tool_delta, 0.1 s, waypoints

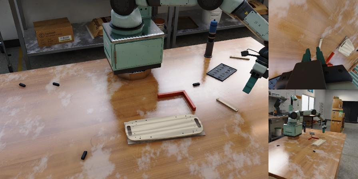R 494 705 959, -37 90 -23, -49 -40 -77, 22. Camera 1541, 0 59 81, 100 0 0

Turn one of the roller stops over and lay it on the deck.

R512494506524506516500
